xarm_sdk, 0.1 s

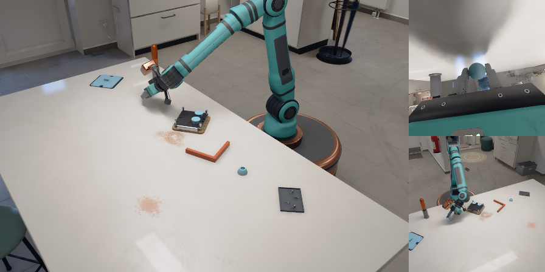R 775 -26 804, 46 -62 -64, 80 60 0, 37. Base. Camera 948 1628 1691, -22 -79 -57, -96 27 0
arm.set_servo_cartesian([775.1, -26.2, 804.4, -179.7, 50.2, 127.0])
arm.set_gripper_position(286)
base.move(0.0, 0.0, 0.0)

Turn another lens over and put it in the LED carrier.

arm.set_servo_cartesian([760.0, -6.3, 829.3, -179.6, 43.7, 129.0])
arm.set_gripper_position(243)
base.move(0.0, -0.1, 0.0)
